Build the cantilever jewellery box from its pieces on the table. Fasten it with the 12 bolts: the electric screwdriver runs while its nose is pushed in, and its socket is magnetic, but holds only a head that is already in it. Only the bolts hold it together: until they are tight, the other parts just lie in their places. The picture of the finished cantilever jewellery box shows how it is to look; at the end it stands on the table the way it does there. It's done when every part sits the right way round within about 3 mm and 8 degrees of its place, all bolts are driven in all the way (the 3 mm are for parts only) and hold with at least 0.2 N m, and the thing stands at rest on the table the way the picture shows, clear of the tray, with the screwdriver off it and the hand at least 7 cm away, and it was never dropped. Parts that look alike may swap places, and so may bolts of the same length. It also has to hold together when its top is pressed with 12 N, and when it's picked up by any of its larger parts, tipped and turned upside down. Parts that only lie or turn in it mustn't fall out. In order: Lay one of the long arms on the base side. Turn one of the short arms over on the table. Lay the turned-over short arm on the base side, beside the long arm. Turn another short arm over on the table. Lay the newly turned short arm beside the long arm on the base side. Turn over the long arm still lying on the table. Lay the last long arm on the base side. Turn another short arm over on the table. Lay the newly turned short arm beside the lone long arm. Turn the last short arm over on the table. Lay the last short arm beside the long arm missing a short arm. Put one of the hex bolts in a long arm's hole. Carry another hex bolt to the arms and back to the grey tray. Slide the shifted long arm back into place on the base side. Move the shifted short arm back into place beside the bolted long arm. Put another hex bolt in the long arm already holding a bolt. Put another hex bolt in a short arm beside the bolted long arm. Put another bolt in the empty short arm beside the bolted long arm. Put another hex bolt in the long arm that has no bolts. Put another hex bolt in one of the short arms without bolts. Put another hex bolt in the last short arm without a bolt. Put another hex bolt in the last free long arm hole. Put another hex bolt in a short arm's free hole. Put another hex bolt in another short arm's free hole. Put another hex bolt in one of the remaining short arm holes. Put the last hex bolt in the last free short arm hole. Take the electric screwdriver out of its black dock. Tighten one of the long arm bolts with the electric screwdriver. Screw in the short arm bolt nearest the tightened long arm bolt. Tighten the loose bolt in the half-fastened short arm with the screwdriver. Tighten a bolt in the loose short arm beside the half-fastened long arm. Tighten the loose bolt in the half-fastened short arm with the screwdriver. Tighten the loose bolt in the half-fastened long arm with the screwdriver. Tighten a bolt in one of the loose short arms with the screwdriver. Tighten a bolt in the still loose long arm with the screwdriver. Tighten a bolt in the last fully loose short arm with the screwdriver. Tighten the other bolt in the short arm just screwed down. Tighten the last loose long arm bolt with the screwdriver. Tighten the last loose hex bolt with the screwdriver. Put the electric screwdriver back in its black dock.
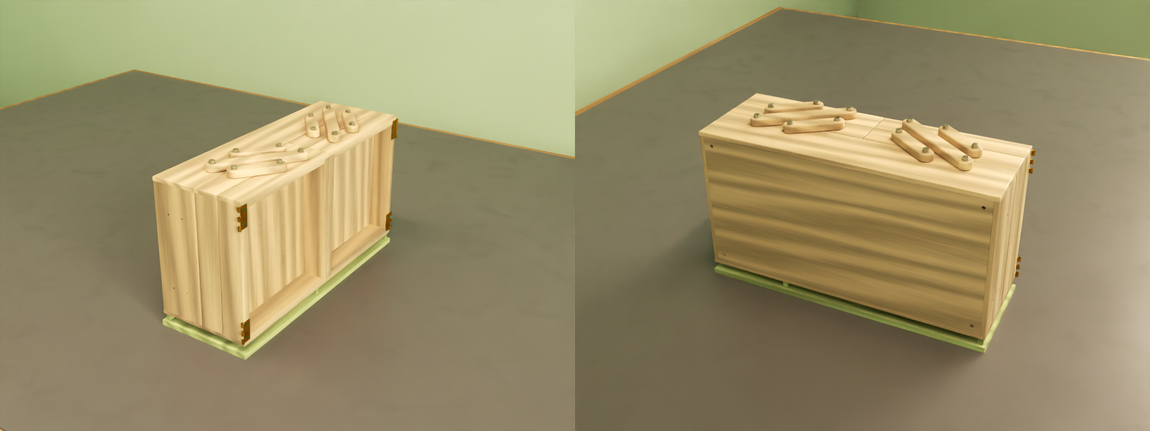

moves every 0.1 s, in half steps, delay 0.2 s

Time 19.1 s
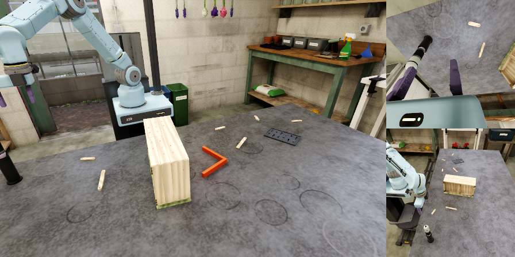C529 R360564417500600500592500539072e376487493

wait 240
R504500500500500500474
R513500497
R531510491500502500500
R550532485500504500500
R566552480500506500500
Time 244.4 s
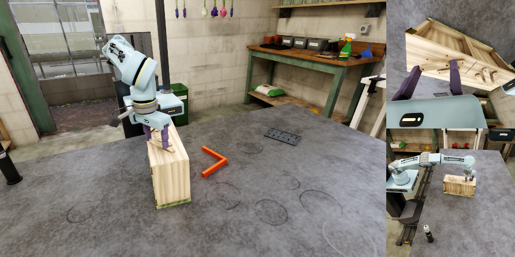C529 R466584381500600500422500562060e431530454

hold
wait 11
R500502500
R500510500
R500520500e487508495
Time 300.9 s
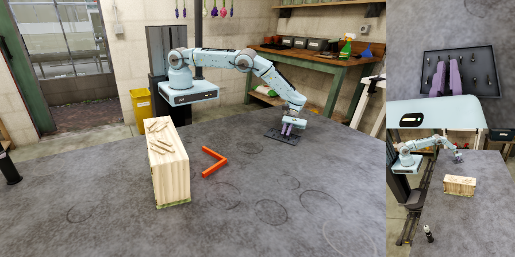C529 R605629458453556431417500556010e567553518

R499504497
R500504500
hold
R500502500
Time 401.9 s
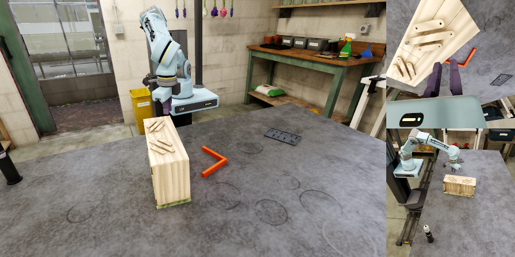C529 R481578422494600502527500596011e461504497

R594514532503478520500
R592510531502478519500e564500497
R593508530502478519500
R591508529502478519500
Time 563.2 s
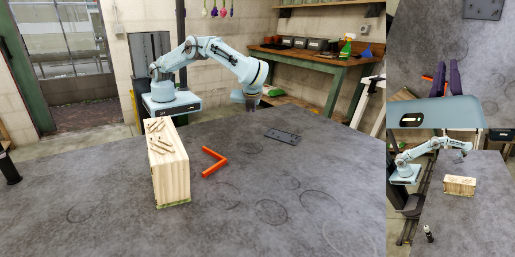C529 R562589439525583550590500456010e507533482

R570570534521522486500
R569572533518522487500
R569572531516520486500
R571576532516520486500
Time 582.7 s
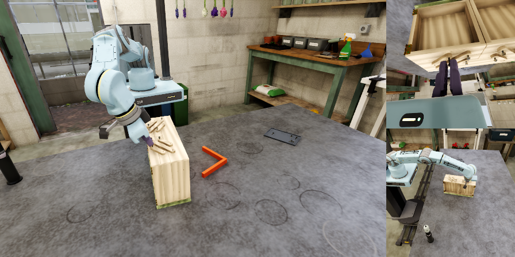C529 R467585380539591516464499593005e429521449

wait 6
R500504500
R498502499
hold
hold
hold
hold
R500502500
hold
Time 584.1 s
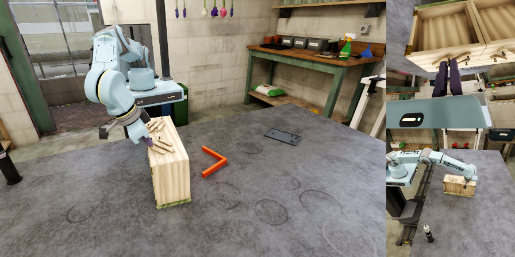C529 R466585380538591516463499593005e429521449

R500502500
R500502500
hold
hold
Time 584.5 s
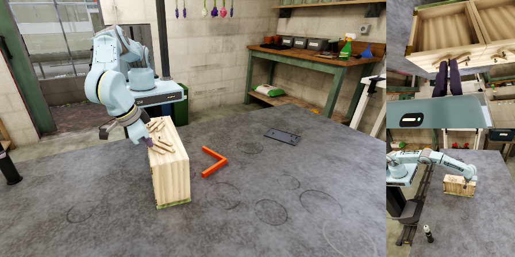C529 R466585380538591516463499593005e429521449

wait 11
R500502500499500497500
R502504501496500494500
R502506501
R500506500
R499508497
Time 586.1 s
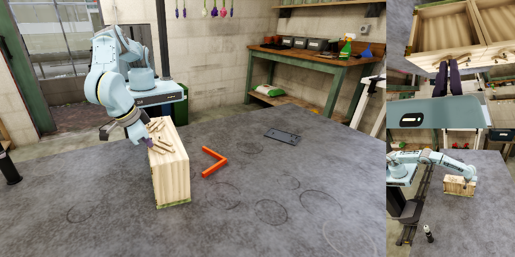C529 R467586380541590515463501593005e427520449

R498506499500502500500
R500506500500514500500
R500508500500526500500
R499506502500534500500
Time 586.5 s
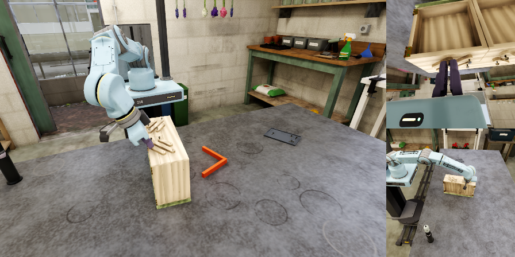C529 R467587380542590513467502595005e426519450

R498506504502536501500
R500506504502536501500
R501506503500536500500
R502504501500536500500
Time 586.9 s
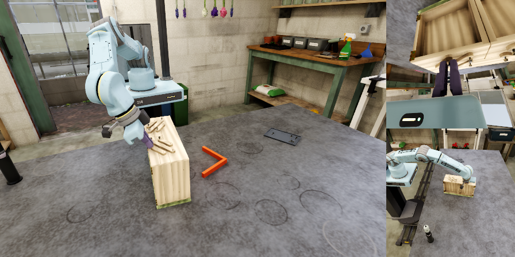C529 R467587380544590502492502600006e424511452

R502504501501534503500
R502504501501534503500
R502504501500536500500
R502504501500536500500
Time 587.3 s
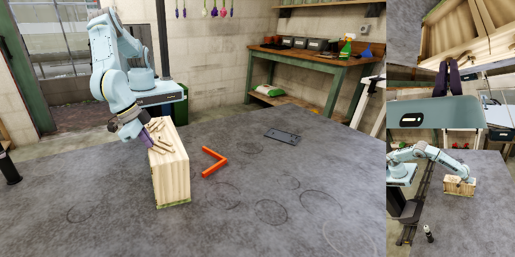C529 R467587380543590491516502599005e424505455

R503504499502536501500e525476513
R503502499502534501500
R504502500500534500500
R504502500500536500500
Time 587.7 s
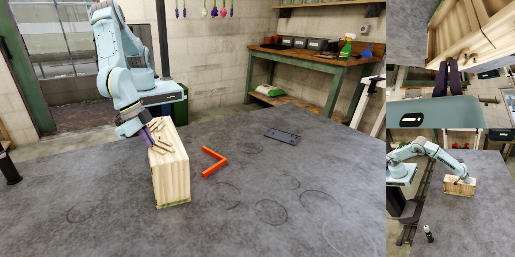C529 R467587381539590479544502590005e428499458

R504502500501536498500
R503502499501534498500
R503502499500534500500
R503502499500536500500
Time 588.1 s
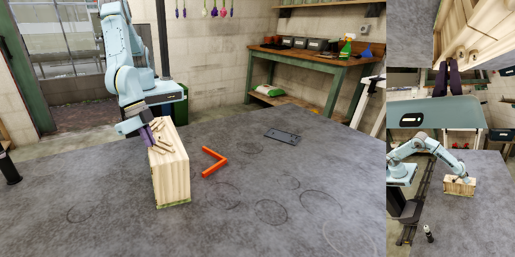C529 R467587381533590470564502577005e434495461

R503502499500536500500
R503502499500536500500
R503502499501532498500
R502502501501520498500
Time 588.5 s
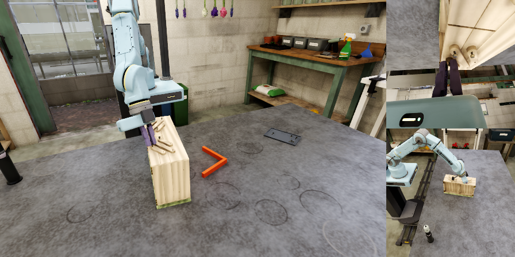C529 R468587381522590462584502554005e443492464

hold
hold
R500502500502500501500
hold
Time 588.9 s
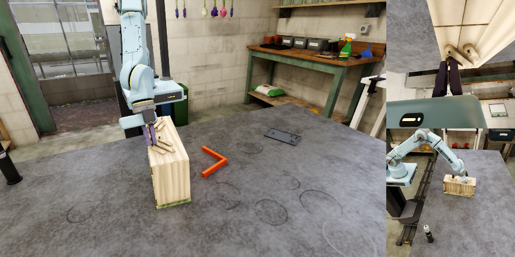C529 R468587381519590460589501546005e446492465

R500502500500500500500
hold
hold
hold
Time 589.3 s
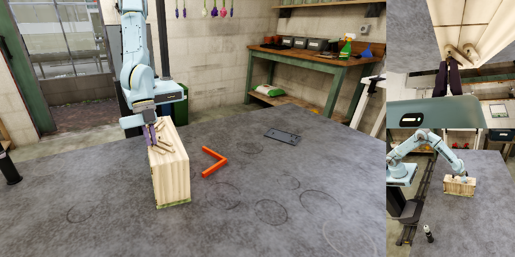C529 R468587381519590461589501546005e447492466

hold
hold
hold
hold
hold
hold
hold
hold
hold
R500498500
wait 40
R500498500500500500514
R500498500500500500504
hold
R502496501
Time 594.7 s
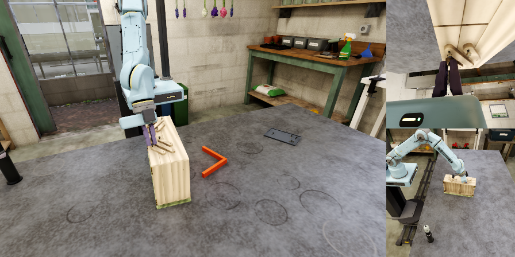C529 R468587381519590461589501546014e447492466

R502490501
R502476501
R500462500
R499460502
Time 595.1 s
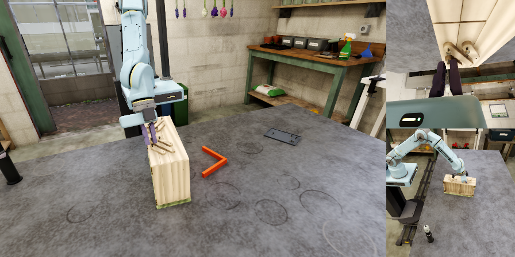C529 R468584381519590461589501546010e447491467

R499468502
R500478500
R500486500
R500492500
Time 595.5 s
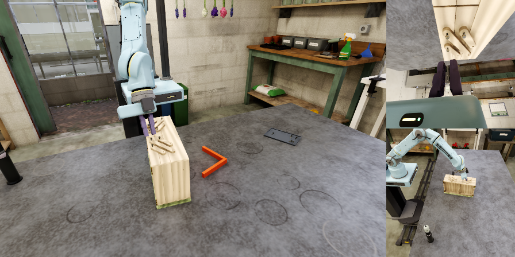C529 R468577381519590461589501546010e447487469

hold
hold
hold
hold
B500502500
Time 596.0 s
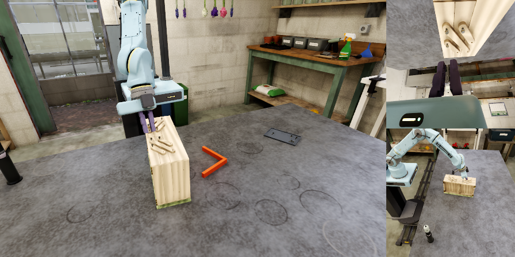C529 R468576381519590461589501546010e447487470

B500509500
B500520500
B500531500
B500540500
B500548500
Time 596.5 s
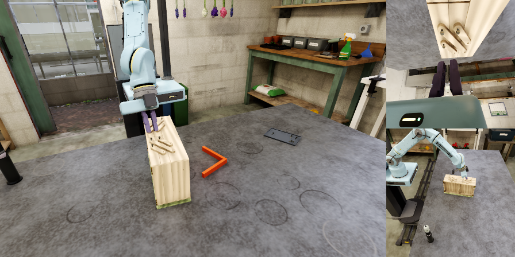C529 R475576384519590461589501546010e454487473

B501554500
B501560500
B500563500
B500565500
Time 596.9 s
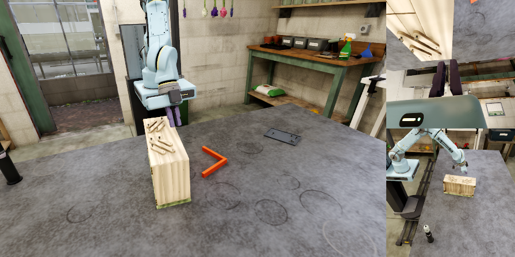C529 R493576392519590461589501546010e475487482

B501566500
B501564500
B500561500
B500557500
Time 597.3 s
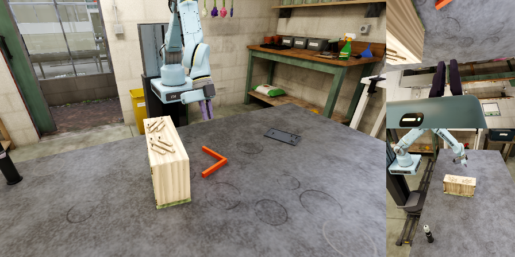C529 R519576403519590461589501546010e501487493

B501550500
B501543500
B500534500
B500525500
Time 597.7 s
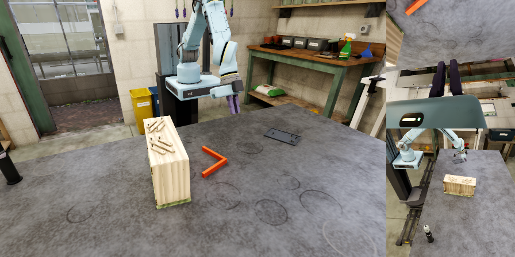C529 R541576412519590461589502546010e522487502

B500514500
hold
hold
hold
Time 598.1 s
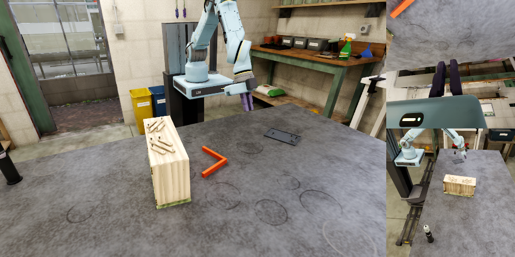C529 R550576416519590461589502546010e529487505

hold
hold
hold
hold
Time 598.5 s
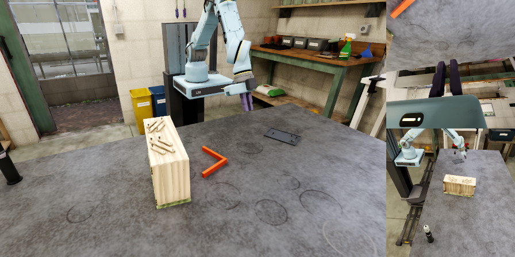C529 R549576416519590461589501546010e528487504

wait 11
R503502504502496501500
R514510512507490504500
R529522522513480509500
R546536537521466515500
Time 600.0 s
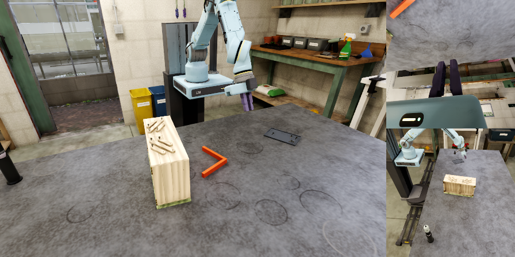C529 R550577417519591463587501549010e529487504

R559544548526456520500
R565546553528452524500
R567548557528448528500
R567548554524446532500
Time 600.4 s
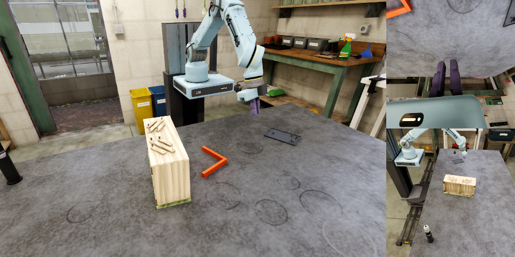C529 R564587428511599489565501576010e537494502

R564546551520448535500
R563546548516448535500
R560546544514450534500
R551538540509458531500
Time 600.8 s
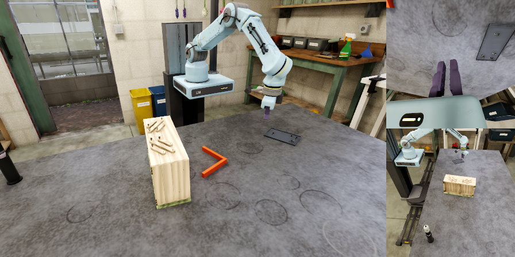C529 R578597439487599503529501596010e552505502

R543532534504464527500
R542532533504464527500
R548538534501460532500
R557542538497454537500
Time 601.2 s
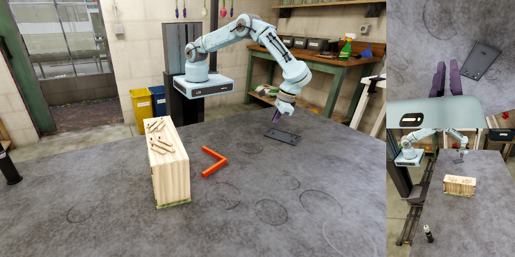C529 R586603446468595501504501600010e566515507

R564544542494450538500
R566544543492446538500
R566542543488446537500
R568540539482448536500
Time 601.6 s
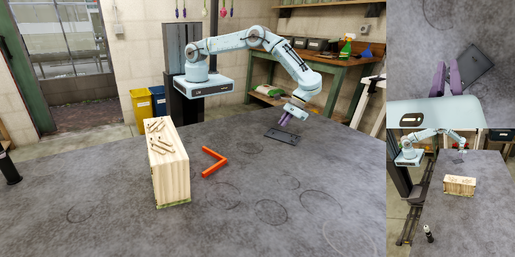C529 R599613455446582481467500595010e583528518

R565540536479450532500
R563538535479454528500
R551530528482462522500
R536526521487474516500
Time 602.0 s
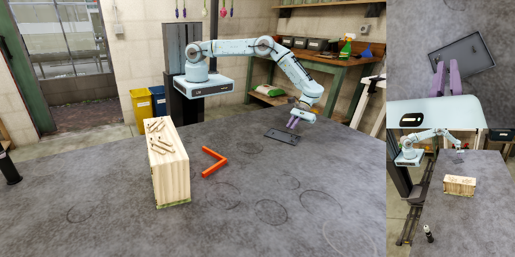C529 R613621463441563450435500576010e596541535

R520518510492486507500
R507514504
R502510501
R502506501
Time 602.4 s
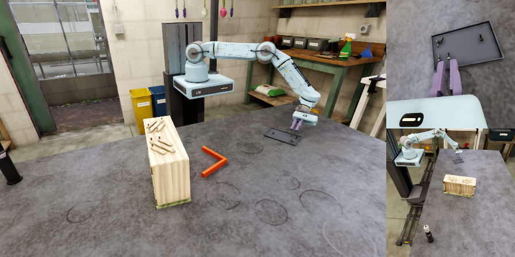C529 R619625466444555438426500567010e599548541

hold
R500500500
hold
hold
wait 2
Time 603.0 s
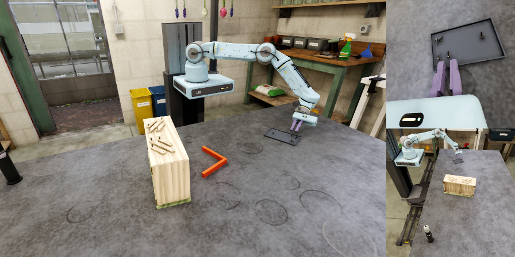C529 R619626466444555438426500567010e599548541

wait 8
R496504494
R489510486500504500500
R485514481
R484514483500504500500
R489510487
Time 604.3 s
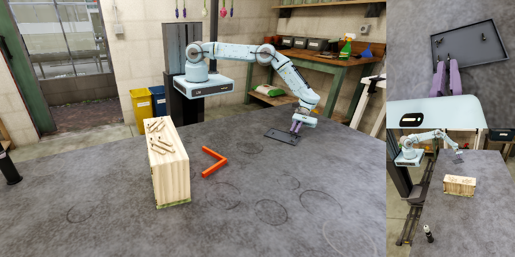C529 R617628463443555439427500568010e598550539

R495506493
R497504496
R500504500
hold
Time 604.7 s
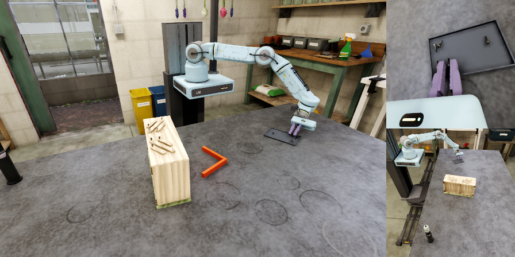C529 R615629461443555440428500569010e598552537

hold
R500500500500500500490
hold
hold
hold
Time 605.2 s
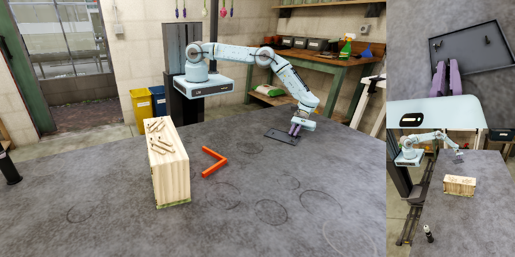C529 R615630461443555440428500569006e598552537

hold
hold
hold
hold
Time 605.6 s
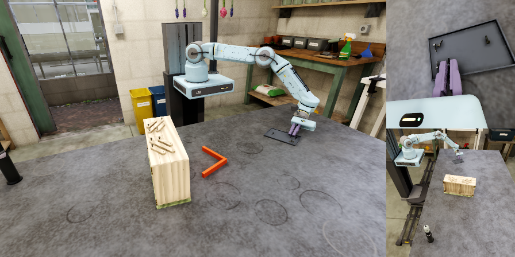C529 R615630461443555440428500569005e598552537

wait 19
R500490500
R500476500
R501458498
R500446500
R500448500
R502460501
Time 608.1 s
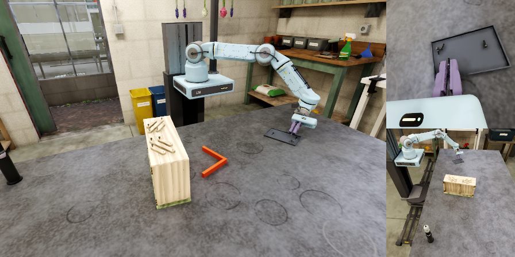C529 R615622461443555440427500569005e598545538

R500476500
R500484500
hold
hold
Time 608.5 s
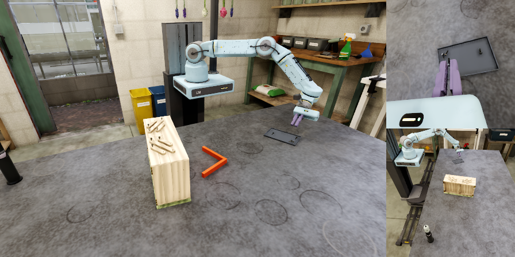C529 R615616461443555440428500569005e598539539

hold
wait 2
B500498500
B500492500
B500482500
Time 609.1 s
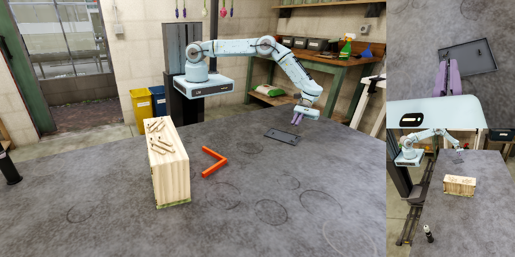C529 R616615461443555440428500569005e598539539

B500473500
B500464500
B499456500
B499450500
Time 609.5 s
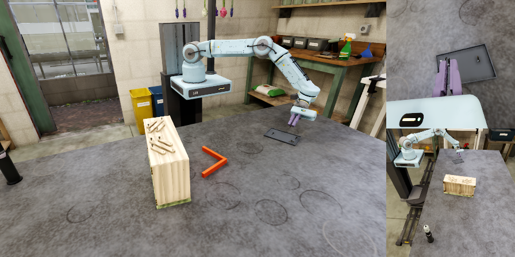C529 R608615458443555440428500569005e588539534

B500443500
B500439500
B499437500
B499433500
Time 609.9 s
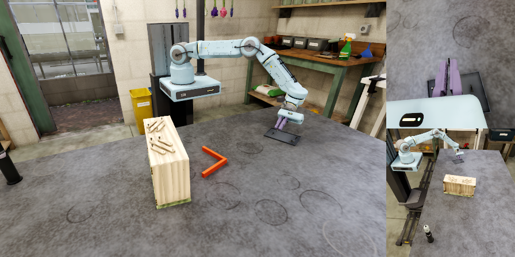C529 R587615449443555440428500569005e566539525

B500432500
B500432500
B499436499
B499440499
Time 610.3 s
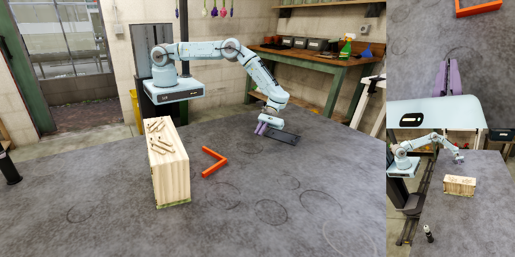C529 R556615436443555440428500569005e539539513

B500443500
B500448500
B499454500
B500462500
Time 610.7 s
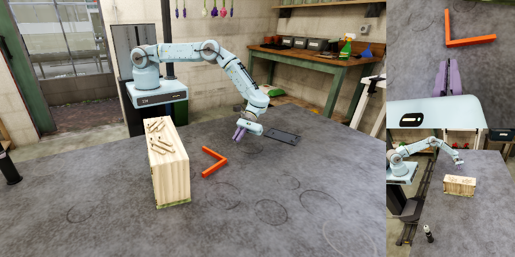C529 R536615427443555440428500569005e516539504

B500469500
B499478500
B500488500
hold
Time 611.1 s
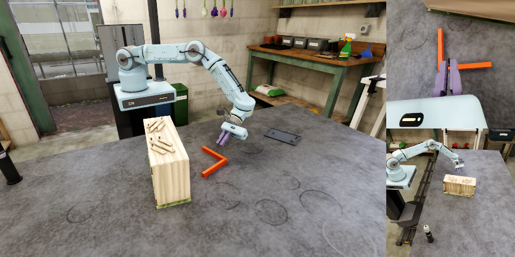C529 R520615421443555440428500569005e503539498

hold
hold
hold
hold
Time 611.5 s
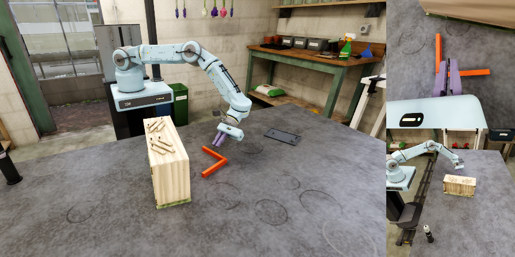C529 R520615420443555440428500569005e502539498

hold
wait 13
R499496497501500498500
R493482492505504496500
R485464486509508491500
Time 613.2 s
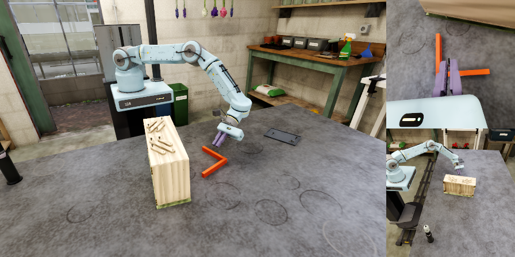C529 R519615420443556440428500569005e502539498

R478446477516510486500
R472430472519512481500
R467420467521514477500
R466420465522516475500
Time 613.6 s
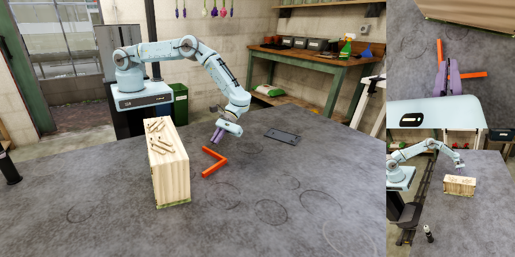C529 R516606416444565448432500573005e496526491

R465418459524518472500
R462424456525520468500
R458438454526522462500
R458456451526524462500
